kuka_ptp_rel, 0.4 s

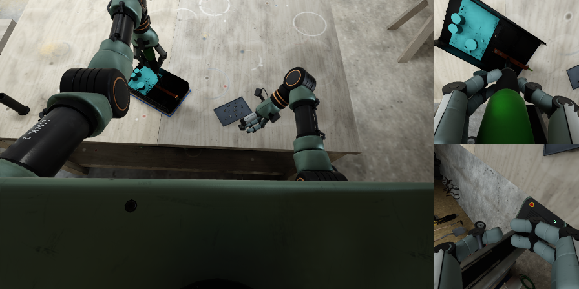R joints 15 -1 77 40 -109 71, 430 -91 152, -31 61 -73, 34 -65 -68, 9, tips 0 -14 129, 12 12 131, -12 12 131. L joints 54 0 37 -1 -91 86, 665 242 218, -1 2 -100, -7 -100 -2, 20, tips 0 22 145, 12 -14 146, -12 -17 146. Torso joints 855. Base. Camera 112 1 830, 36 0 -93, 1 -100 0

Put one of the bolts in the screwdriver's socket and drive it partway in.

R: GRIP(9.1)
L: PTP_REL {A1 0.20, A2 -0.08, A3 -0.96, A4 -0.05, A5 0.76, A6 0.08}
L: GRIP(5.2)
